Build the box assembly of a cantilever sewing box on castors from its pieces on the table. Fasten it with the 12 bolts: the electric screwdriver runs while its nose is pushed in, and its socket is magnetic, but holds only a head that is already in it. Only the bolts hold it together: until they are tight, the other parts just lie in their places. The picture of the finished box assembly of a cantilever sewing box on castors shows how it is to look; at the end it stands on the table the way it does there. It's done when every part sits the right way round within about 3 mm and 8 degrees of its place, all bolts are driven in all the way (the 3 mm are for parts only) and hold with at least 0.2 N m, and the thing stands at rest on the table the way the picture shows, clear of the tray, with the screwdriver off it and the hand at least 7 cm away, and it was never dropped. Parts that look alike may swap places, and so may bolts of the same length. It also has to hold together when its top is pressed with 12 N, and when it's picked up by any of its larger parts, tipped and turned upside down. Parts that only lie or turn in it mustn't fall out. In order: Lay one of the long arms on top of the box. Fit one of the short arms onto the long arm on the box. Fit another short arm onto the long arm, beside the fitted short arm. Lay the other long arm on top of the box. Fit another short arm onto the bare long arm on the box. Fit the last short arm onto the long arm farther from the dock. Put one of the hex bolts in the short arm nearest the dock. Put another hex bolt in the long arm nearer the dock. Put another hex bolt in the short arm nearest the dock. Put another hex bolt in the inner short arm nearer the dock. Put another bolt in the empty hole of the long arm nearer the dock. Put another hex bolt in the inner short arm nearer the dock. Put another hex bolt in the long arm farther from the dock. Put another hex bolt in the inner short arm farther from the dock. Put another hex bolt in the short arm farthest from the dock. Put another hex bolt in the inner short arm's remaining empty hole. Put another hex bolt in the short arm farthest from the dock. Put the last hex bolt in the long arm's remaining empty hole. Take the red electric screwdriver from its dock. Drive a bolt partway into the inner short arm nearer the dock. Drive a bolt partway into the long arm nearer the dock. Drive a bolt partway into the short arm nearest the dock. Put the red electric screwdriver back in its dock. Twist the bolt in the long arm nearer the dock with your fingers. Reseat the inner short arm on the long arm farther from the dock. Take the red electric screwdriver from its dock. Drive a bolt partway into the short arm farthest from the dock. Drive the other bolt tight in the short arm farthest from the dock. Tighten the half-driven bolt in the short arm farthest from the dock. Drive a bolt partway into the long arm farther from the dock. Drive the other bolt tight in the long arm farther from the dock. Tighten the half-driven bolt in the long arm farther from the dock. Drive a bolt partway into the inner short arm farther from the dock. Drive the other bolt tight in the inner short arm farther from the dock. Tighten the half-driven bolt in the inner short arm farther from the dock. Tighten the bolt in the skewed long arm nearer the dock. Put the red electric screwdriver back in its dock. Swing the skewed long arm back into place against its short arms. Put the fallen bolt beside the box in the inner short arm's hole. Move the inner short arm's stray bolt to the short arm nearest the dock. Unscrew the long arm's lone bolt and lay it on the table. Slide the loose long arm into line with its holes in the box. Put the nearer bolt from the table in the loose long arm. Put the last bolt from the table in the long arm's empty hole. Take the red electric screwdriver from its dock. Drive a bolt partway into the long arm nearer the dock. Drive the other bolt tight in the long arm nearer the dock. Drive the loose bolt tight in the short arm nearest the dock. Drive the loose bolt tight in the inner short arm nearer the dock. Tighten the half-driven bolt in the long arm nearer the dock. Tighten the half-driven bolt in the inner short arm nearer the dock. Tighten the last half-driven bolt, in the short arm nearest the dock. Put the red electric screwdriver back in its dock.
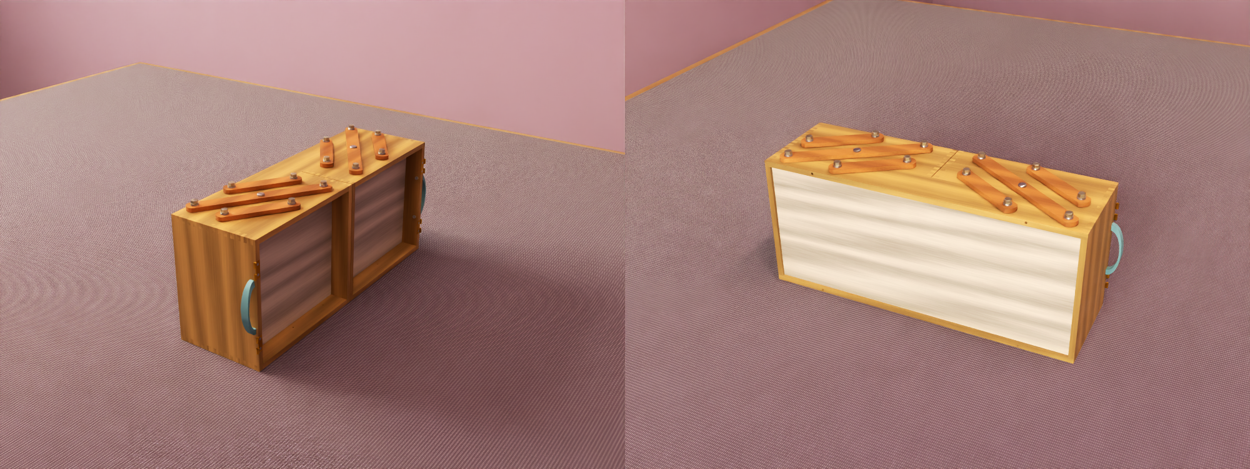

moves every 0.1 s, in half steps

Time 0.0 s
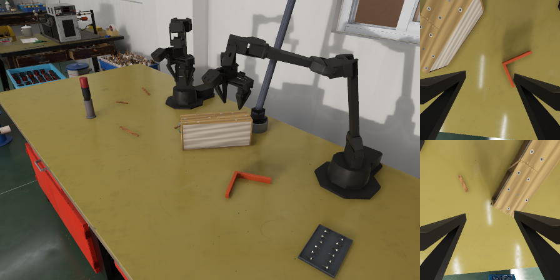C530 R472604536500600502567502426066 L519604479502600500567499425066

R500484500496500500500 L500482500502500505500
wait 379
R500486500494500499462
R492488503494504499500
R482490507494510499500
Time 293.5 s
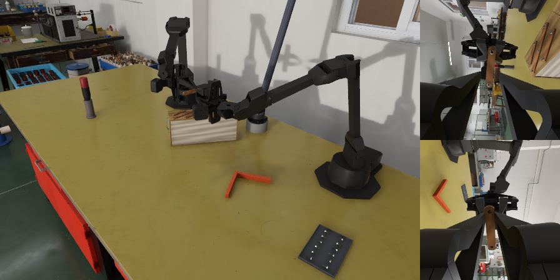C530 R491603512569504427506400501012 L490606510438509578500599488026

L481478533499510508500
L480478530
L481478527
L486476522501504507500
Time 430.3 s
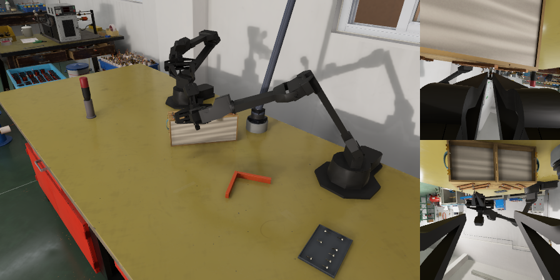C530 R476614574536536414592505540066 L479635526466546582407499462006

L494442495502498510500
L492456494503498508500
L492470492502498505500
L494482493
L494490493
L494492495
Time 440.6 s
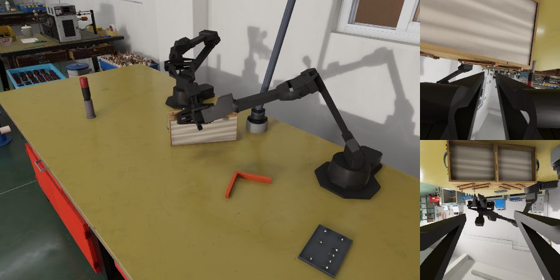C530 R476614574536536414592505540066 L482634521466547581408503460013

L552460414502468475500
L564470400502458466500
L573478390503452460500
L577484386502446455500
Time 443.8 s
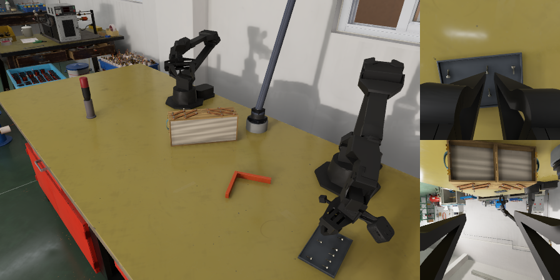C530 R476614574536536414592505540066 L582658390493599512580498560011

L502508475
hold
L497494483
hold
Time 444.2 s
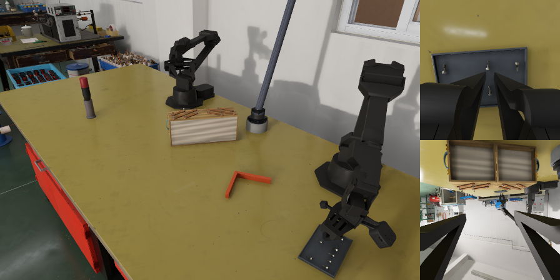C530 R476614574536536414592505540066 L583661389493599512579498561011

hold
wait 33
L495494491
L493500497497498501500
L489508504
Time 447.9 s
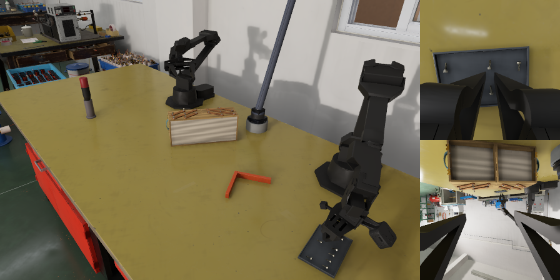C530 R476614574536536414592505540066 L583661389493599511579499561011

L485514509
L483518514500500500500
L484518512
L487516510
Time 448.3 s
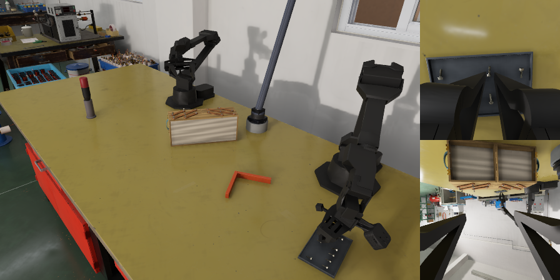C530 R476614574536536414592505540066 L581664390493599512579498562011

L491512505499498502500
hold
hold
hold
L495500502499500502496
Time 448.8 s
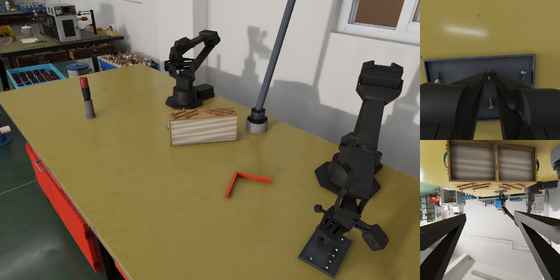C530 R476614574536536414592505540066 L581665391493599512579498562011

hold
L497500503500500500500
hold
L497500503500500500497
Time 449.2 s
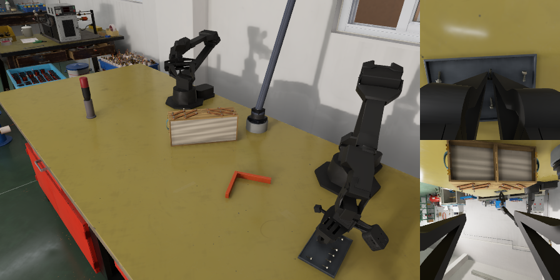C530 R476614574536536414592505540066 L580665390493599511578499562007

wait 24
L496492500497500501500
L492480494495500502500
L491470491493500501500
L488458492493502501500
L483448499491506500500
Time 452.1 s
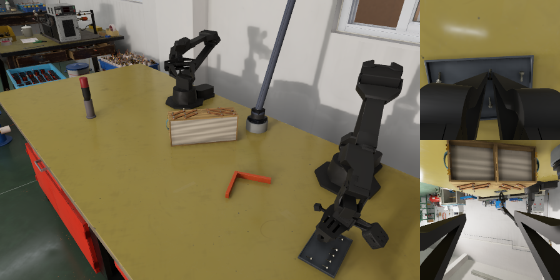C530 R476614574536536414592505540066 L580664391494599511578498562006

L478444510489510500500
L470444528486518496500
L462444546485526493500
L454446569483534490500
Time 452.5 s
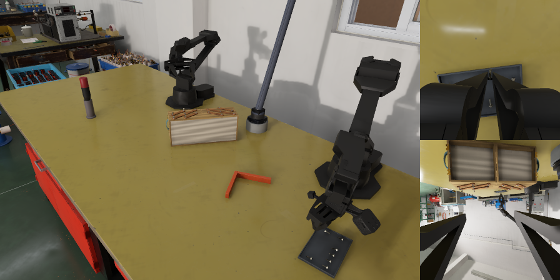C530 R476614574536536414592505540066 L576657396498600507584498555006

L444446587481540489500
L437446597478546490500
L431446601476548489500
L429446600474546490500
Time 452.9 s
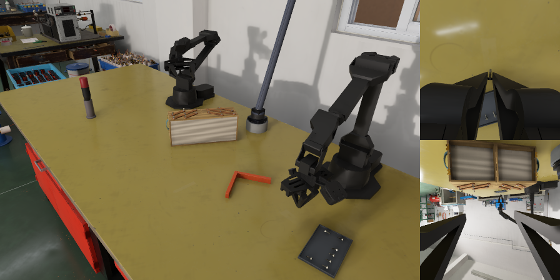C530 R476614574536536414592505540066 L567650411506600496594496534006

L426446598473546492500
L425446600472546494500
L422448601471544496500
L418446601470544500500
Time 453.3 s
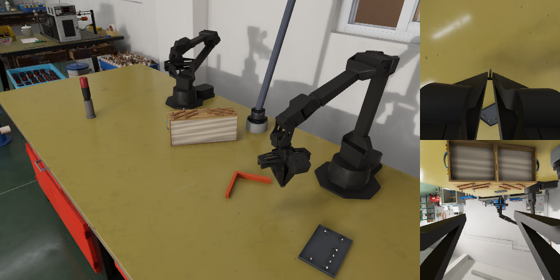C530 R476614574536536414592505540066 L557646425510598483599492513006

L415444602471544502500
L414444604471544502500
L415448607470542504500
L417452612470542504500
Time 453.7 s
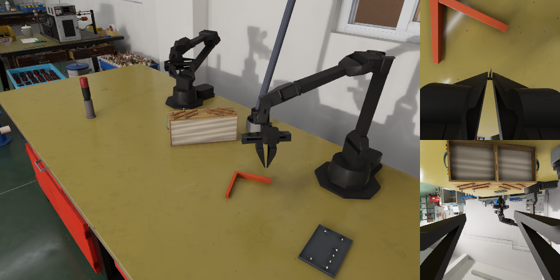C530 R476614574536536414592505540066 L545639442505594466599491491006

L418452619469542506500
L418450621470540508500
L419452624471540511500
L419452622470540513500
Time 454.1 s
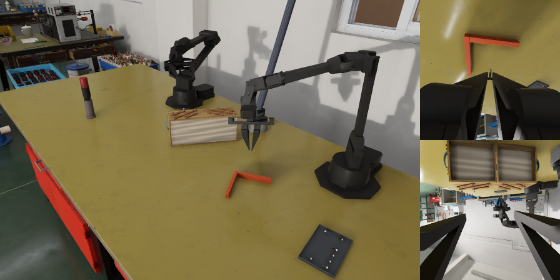C530 R476614574536536414592505540066 L532633463493586450594489468006

L421454623471540516500
L423454623470538517500
L425456624472538518500
L426458627473538521500
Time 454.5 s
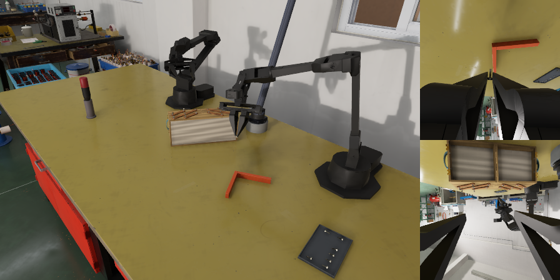C530 R476614574536536414592505540066 L521629482476576440586488450006

L423458628475538522500
L423458628474538524500
L425456629475538526500
L427454629478538530500
